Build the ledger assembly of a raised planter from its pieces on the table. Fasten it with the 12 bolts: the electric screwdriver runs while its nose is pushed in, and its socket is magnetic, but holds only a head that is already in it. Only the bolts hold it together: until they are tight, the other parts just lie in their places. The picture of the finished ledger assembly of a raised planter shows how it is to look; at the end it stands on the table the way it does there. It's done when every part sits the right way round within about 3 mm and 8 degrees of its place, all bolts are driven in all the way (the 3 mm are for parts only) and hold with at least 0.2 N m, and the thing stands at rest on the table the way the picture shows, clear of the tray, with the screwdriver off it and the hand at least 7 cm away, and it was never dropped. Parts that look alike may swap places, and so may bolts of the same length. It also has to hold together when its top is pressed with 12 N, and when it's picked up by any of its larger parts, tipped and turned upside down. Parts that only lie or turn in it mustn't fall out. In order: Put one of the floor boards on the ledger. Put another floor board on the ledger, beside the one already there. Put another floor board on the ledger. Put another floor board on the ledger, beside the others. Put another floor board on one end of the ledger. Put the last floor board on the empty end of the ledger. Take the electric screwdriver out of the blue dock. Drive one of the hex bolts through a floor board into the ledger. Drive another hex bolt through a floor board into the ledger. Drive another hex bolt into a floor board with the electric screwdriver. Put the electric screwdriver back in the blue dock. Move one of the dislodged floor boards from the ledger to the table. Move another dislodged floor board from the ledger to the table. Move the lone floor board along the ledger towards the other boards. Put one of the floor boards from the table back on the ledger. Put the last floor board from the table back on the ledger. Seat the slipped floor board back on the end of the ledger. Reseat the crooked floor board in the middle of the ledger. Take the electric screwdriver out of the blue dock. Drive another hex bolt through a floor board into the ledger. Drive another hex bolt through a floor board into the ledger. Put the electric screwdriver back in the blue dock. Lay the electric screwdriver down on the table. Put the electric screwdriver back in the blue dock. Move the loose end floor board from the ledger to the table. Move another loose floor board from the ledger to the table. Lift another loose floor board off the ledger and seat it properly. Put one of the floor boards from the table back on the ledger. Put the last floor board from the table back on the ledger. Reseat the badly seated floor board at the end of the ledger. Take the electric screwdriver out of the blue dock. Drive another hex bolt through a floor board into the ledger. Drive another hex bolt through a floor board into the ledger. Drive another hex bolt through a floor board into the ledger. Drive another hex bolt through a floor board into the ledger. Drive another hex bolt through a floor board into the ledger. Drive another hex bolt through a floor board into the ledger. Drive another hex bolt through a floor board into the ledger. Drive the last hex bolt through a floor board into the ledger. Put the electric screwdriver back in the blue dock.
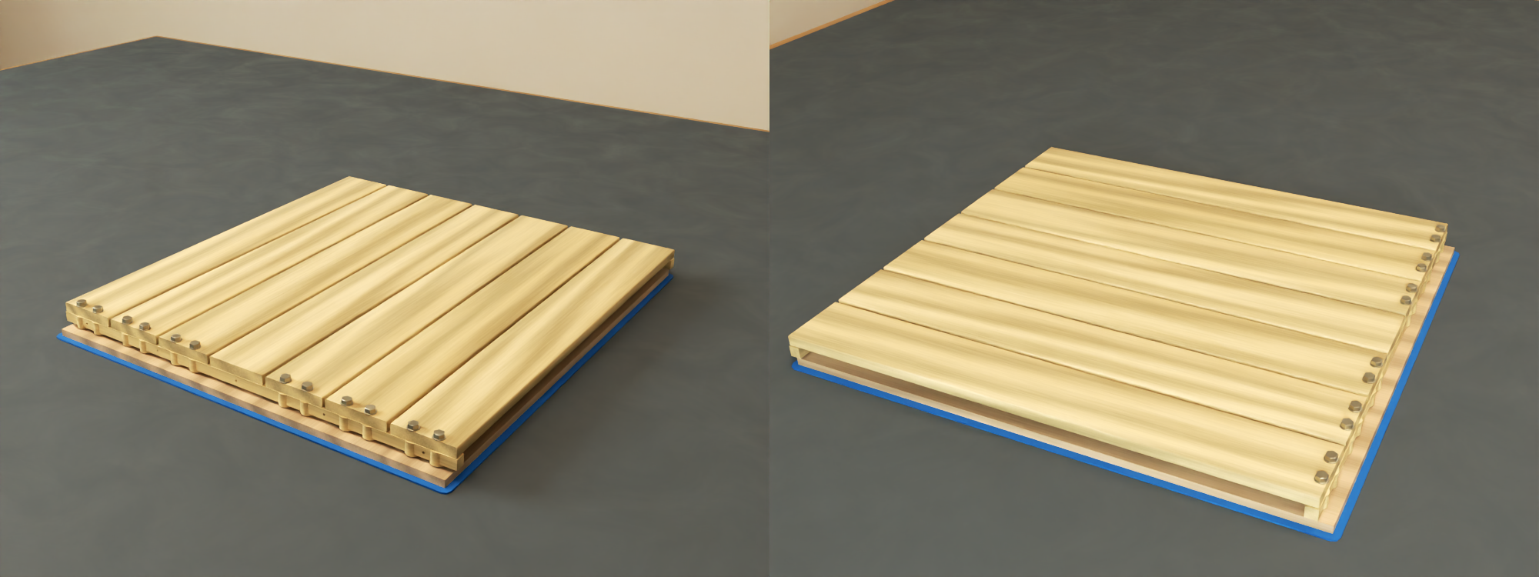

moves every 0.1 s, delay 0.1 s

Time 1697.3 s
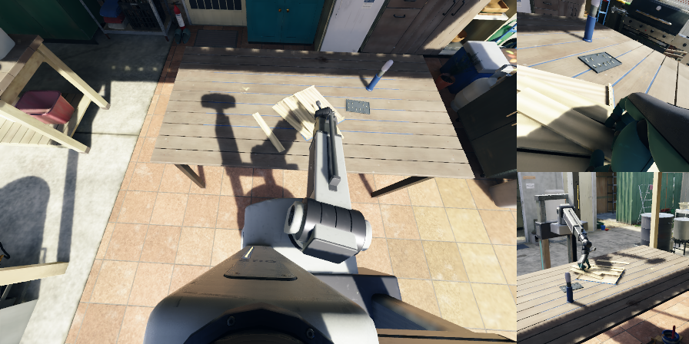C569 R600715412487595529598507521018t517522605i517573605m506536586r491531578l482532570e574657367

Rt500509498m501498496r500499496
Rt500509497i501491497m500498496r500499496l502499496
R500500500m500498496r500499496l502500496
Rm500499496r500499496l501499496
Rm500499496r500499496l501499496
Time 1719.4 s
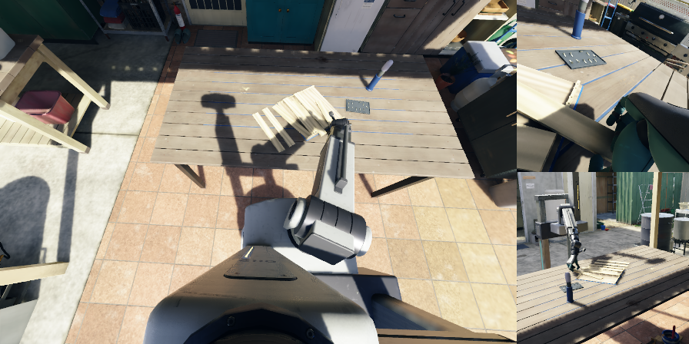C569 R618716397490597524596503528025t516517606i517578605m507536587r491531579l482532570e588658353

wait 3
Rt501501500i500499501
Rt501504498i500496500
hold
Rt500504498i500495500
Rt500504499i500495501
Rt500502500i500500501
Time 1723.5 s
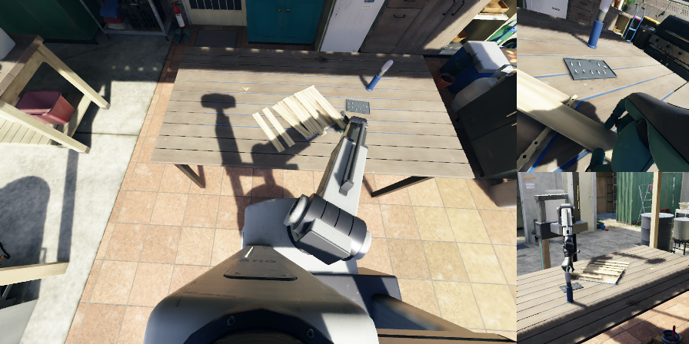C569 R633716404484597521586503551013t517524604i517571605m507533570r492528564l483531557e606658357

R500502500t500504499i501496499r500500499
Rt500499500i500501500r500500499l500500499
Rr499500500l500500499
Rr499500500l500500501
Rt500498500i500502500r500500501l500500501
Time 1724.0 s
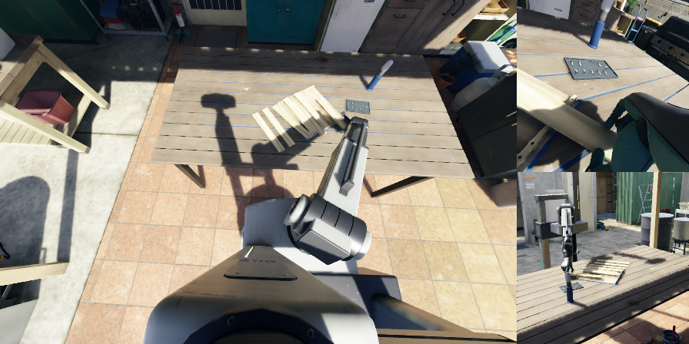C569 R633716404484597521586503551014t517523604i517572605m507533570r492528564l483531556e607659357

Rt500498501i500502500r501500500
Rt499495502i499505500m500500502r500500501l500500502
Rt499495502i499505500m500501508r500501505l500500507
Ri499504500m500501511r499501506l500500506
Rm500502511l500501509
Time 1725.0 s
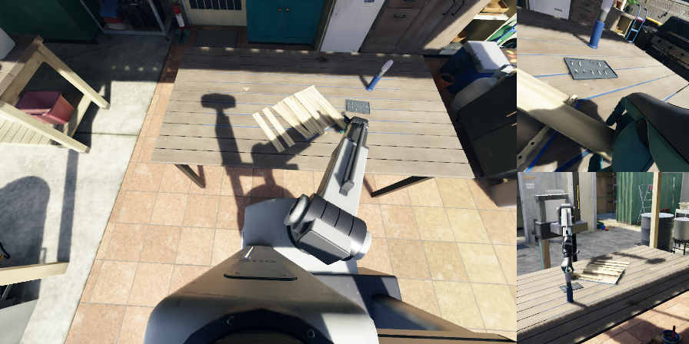C569 R633716404484597521586503551025t516517607i516578605m506536586r492531575l482531568e606658357

R500488500l500501502
R500490500
hold
R500499501
hold
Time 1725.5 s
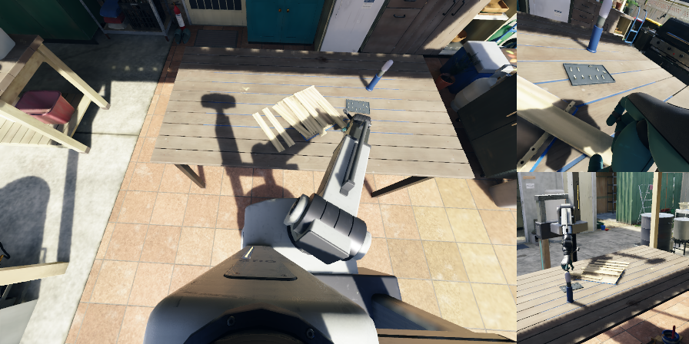C569 R633711404484597521586503551025t516517607i516578605m506536586r492531578l482532570e606654357

hold
R499500503
R496497510501500501500
R492495516502500502500
R489496521502500503500
R487497526503500503500
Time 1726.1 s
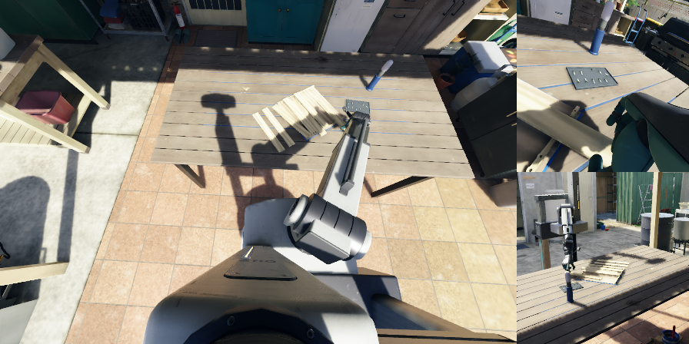C569 R631710409482596522586504551025t516517607i516578605m506536586r492531578l482532570e605653361

R484498530503500503500
R483499531503500504500
R483500528503500503500
R486502523503500503500
R489503518
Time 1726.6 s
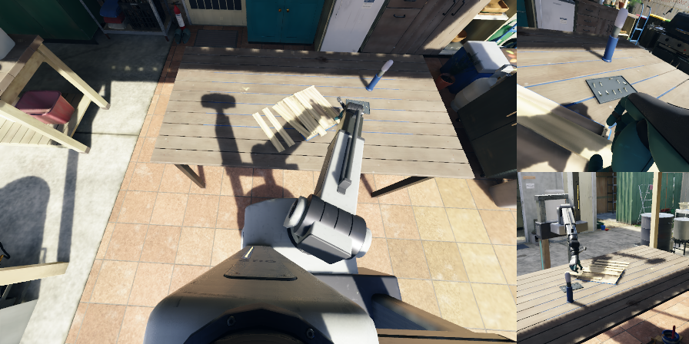C569 R622709424477593527586506551025t516517607i516578605m506536586r492531578l482532570e600654373

R492504513502500501500
R496502507
R499501502
hold
hold
hold
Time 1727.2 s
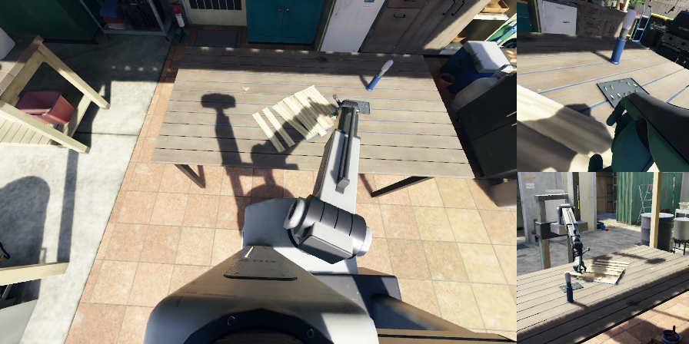C569 R619710428475592529586507551025t516517607i516578605m506536586r492531578l482532570e599656375

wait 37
R500501501499500500500
R500506501498501499500
R500510501497502499500
R500512501497502499500
R500510501497501498500
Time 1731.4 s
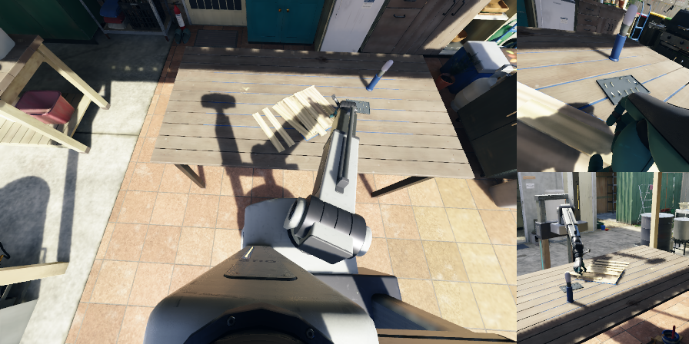C569 R619714428477594526587507549025t516517607i516578605m506536586r492532578l482532570e598658377

R500506500
hold
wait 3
R499501501
R499503501
R500503501
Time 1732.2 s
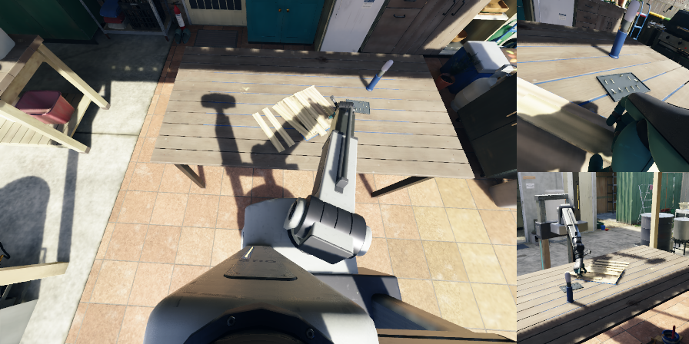C569 R619716428478594525587507549025t516517607i516578605m506536586r492531578l482532570e597659378

R500502501
R500502500
R500502500
R501502500
R500502500
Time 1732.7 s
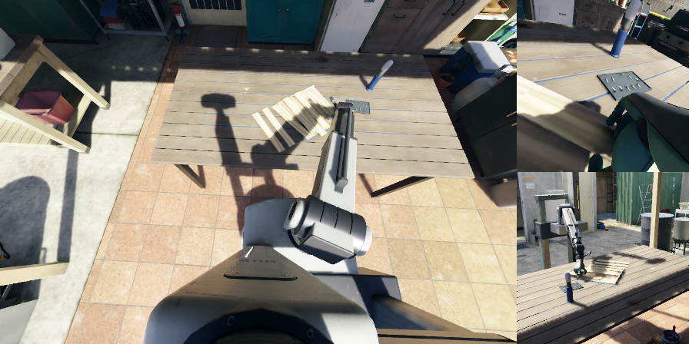C569 R619717428478594525587507549025t516517607i516578605m506536586r492531578l482532570e598660378

R500502501
R500502501
hold
hold
hold
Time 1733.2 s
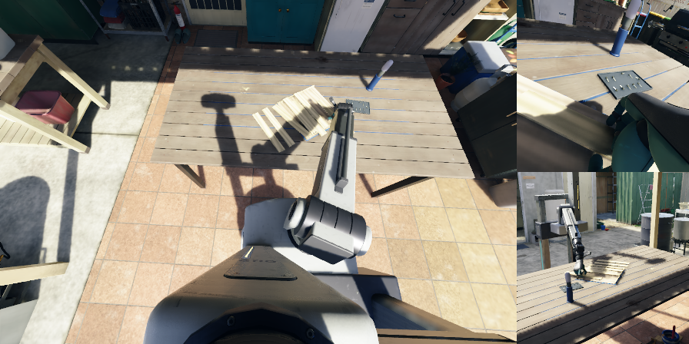C569 R619718428478594525587507549025t516517607i516578605m506536586r492532578l482532570e598661378

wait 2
R500501501t500503498i500496500
Rt500504498i500495500
R500501500t500504498
Rt501504499i501495500
Rt501505499i500499500
Rt500502500i500498499
Rt500505499i501494498m500499497r500499497l501500497
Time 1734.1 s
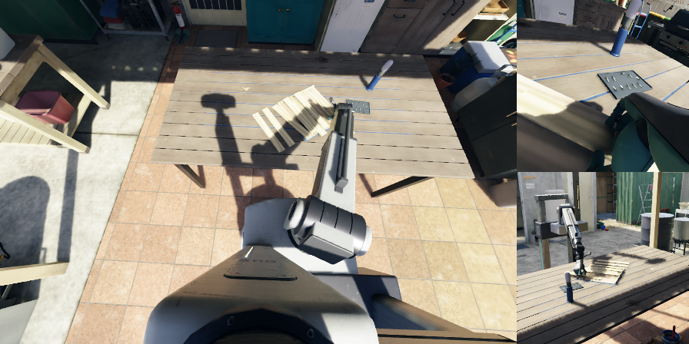C569 R619718428479594525587507549018t517522605i517574606m506536586r492532578l482532570e598661378

Rt500508498i501490496m501498496r500499496l502499496
Rm501498496r500499496
R501501501t500509497m500498496r500499496l502499496
Rm500498496r500499496l501499496
Rm500499496r500499496
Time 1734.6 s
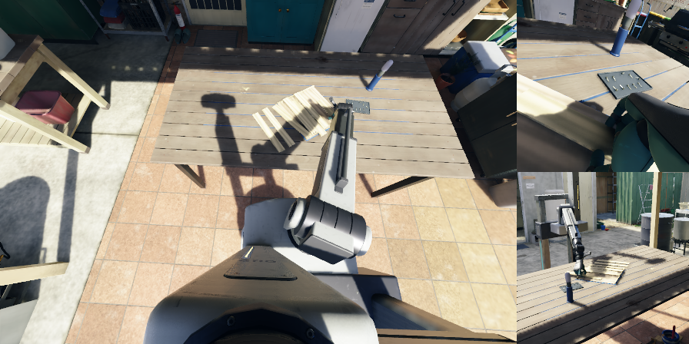C569 R619718428478594525587507549016t517522605i517573605m507534581r492531574l483531565e598661378

Ri501492498m500499496r500499496l501499496
Rm500499496r500499496l501500496
Rm500499496r500499496
Rm500499496r500499496l500500498
Rm500500496r500499496l500500498
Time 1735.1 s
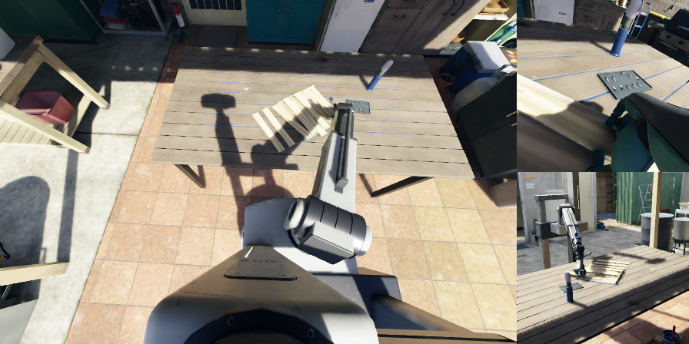C569 R619718429478594525587507549015t517522605i517573605m507532574r492529568l484530559e598661378

Rr500500496
R500498501m500501498r500500496l500501499
R500494501m500501498r500500496
R500491501
R500490500
R500489500
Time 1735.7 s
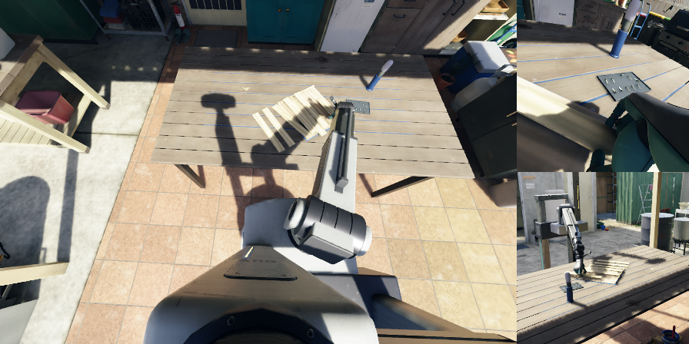C569 R619715429478594525587507549015t517523605i517573605m507533570r492529564l483531557e598658378

R501487501
R501485501
R500484500
R499488500
hold
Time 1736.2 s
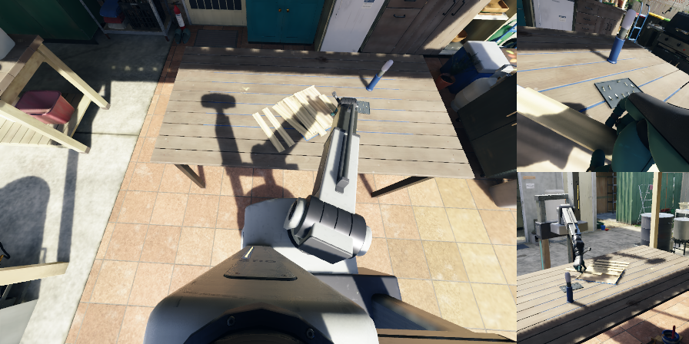C569 R619708428478594525587507549015t517523605i517573605m507533570r492529564l483531557e597652377

hold
hold
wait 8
R499497501
R495491503500500501500
R489488508499500503500
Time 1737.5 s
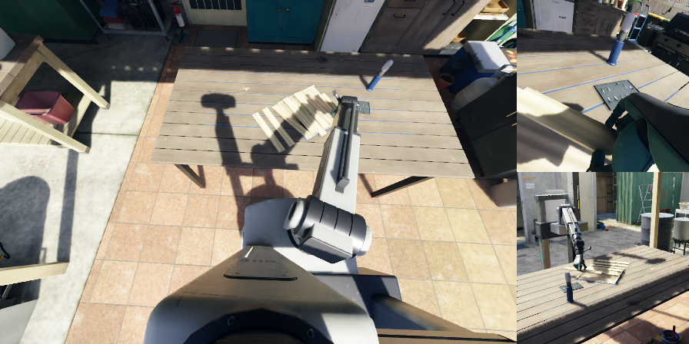C569 R618705429478594525587507549015t517523605i517573605m507533570r492529564l483531557e597650378

R481489515498500504500
R475492520498499505500
R469497524498499506500
R466504525497499507500
R466510525497499507500
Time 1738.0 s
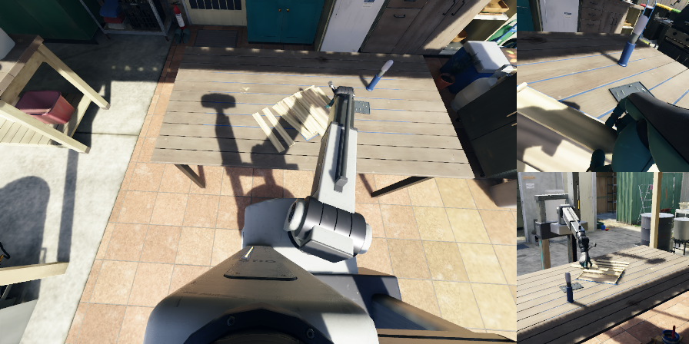C569 R605702438470593522585516549015t517523605i517573605m507533570r492529564l483531557e589646389

R471515523498499506500
R477518517498500505500
R485518510499500503500
R493517505t501509497
R498514503
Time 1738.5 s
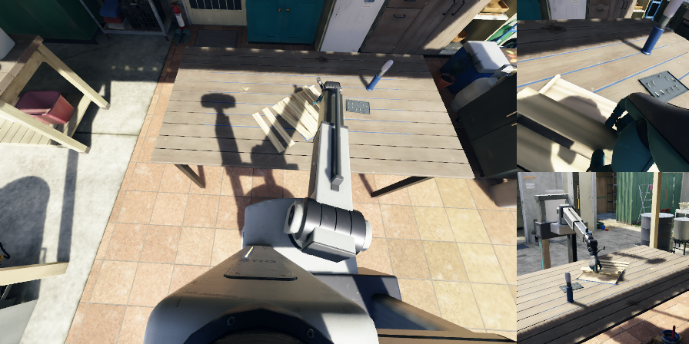C569 R592712447462591518583525549015t517523605i517573605m507533570r492529564l483531557e583653398

hold
R500502500
hold
hold
hold
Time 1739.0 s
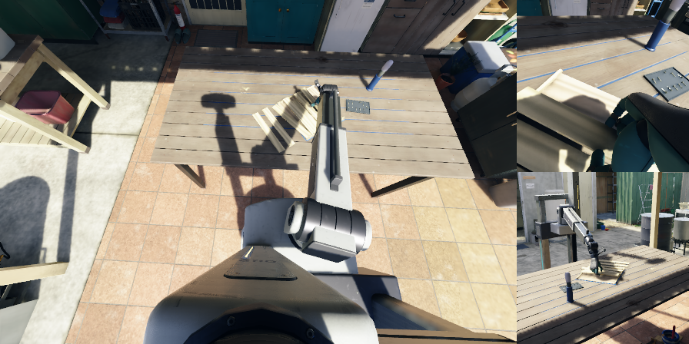C569 R592713447462591518583525549015t517523605i517573605m507533570r492529564l483531557e583655398

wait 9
R500500500499500500500
R500501500
R500502500498499500500
R500503500
R500503500
R499503500499500499500
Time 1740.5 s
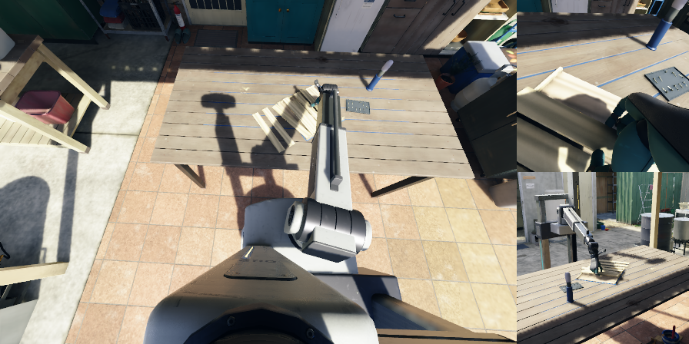C569 R592714447462591516583526550015t517523605i517573605m507533570r492529564l483531557e583656399

R499503500
R500503500
R500503500
R501503500
R500502501
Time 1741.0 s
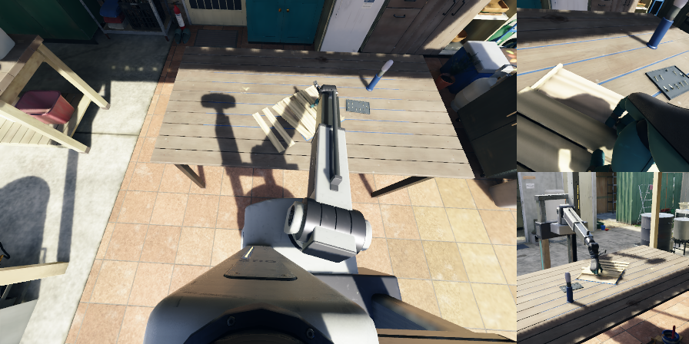C569 R592716447463592515583526549015t517523605i517573605m507533570r492529564l483531557e583657399

hold
hold
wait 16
Rt500504499i500496499r500500499
Rt500499500i500501500r500500501l499500500
Rr499500500l500500499
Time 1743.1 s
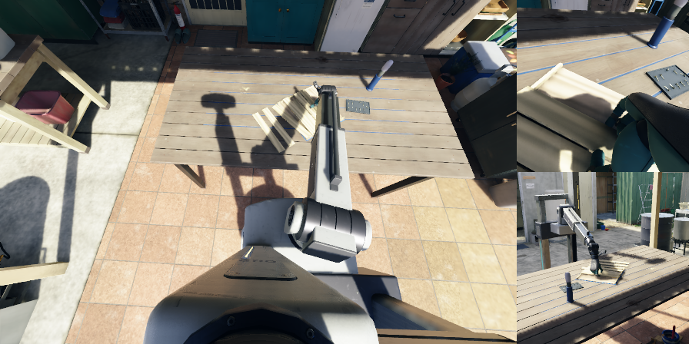C569 R591717447463592515583526549016t517522605i517573605m507533570r492529564l483531557e583657400

Rt500499500i500501500r500500499l501500500
Ri500501500r500500499l501500500
Rt500497501i500503500m500501506r500500503l500500505
R501500500t499496501i499504500m500502509r500499506
Rm500502509l500500509
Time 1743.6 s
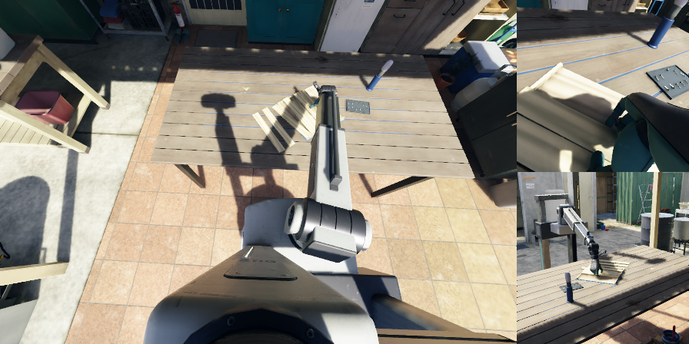C569 R592716447463592515583526549020t517520606i517576605m507534575r492528568l483531559e583657400

Rt499497501m500501507r500500503
Rr500502504l500500504
Rl500501502
Rl500501502
R500499501
R500495501
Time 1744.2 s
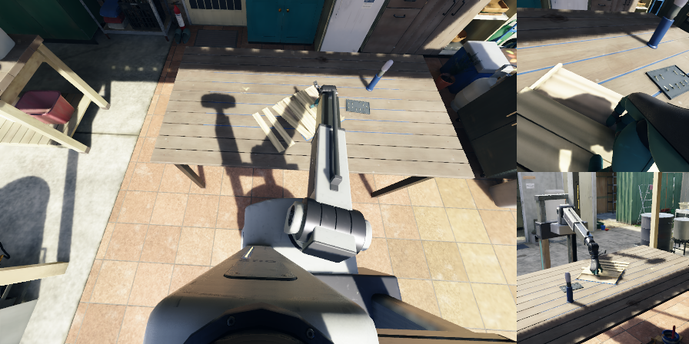C569 R592716447463591515583526549024t516517607i516578605m507534582r492530574l482531566e583657400

R500489501m500501501r500500501l500500502
R501484501t500501500m500501503r499501502
R501487501m500501504r499501503l500501502
R501494501l500501502
Rl500501502
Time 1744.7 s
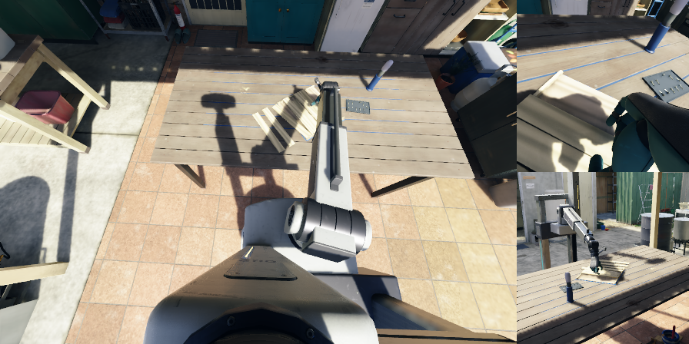C569 R592710447463592515583526549024t516518607i516578605m507535585r491531577l482532568e583652400

Rm500501501r500500501
Rl500500502
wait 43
R496499499i500501500
R489497496
R479496492501500500500
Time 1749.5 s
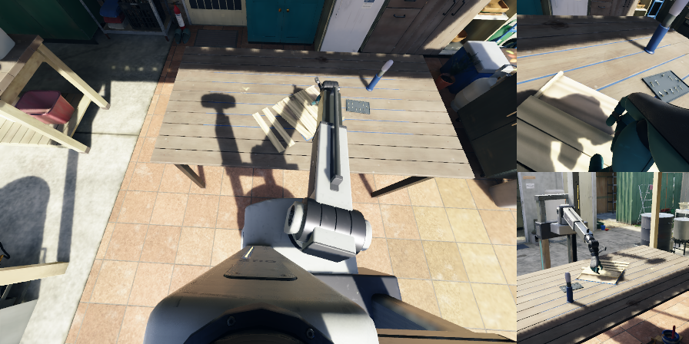C569 R590710447463592515583526549025t516518607i516579605m507536586r491531578l482532570e581651399

R471497489502500499500
R465498485502500498500
R459500481502500498500
R456500478502500498500
R456499477502500498500
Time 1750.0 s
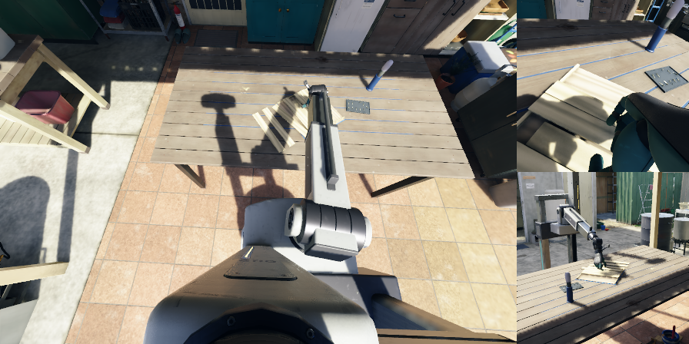C569 R572709439465592519584521550025t516518607i516579605m507536586r491531578l482532570e562651387

R458499477502500498500
R458499476502500498500
R457501475502500498500
R456503475502500499500
R457503475502500499500
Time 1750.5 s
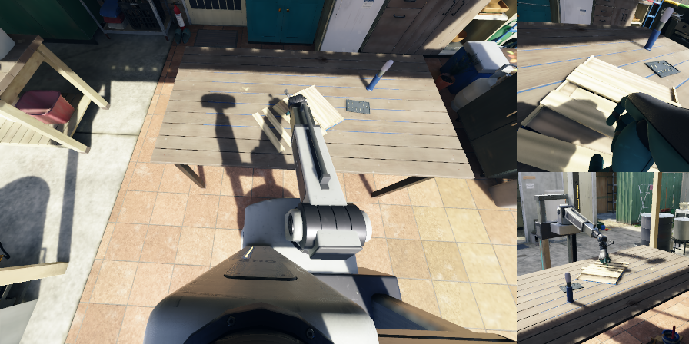C569 R549709426470592523585515550025t516518607i516579605m507536586r491531578l482532570e541652372

R458501473502500498500
R460501472502500498500
R461502471502500498500
R464504473502500499500
R469505476501500499500
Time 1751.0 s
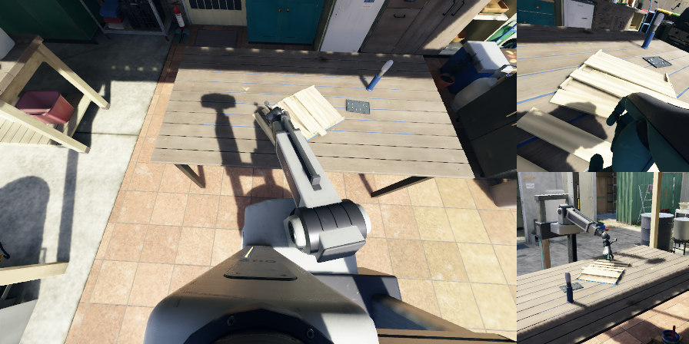C568 R521711413474592528586509550025t516518607i516579605m507536586r491531578l482532570e516654358

R476505481501499499500
R483508486
R489509491
hold
hold
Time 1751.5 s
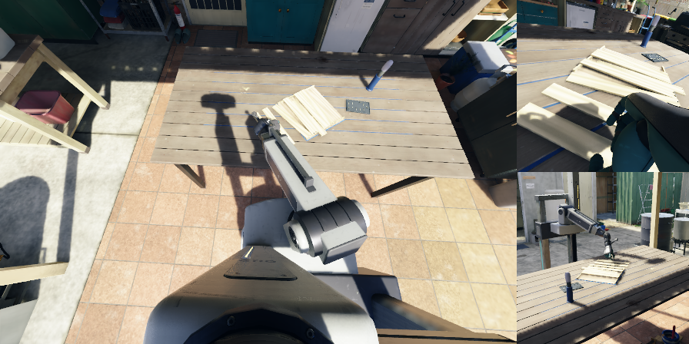C568 R511715404475592529586507551025t516518607i516579605m507536586r491531578l482532570e509657351

R501500501
hold
hold
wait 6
R501505502
R501510503
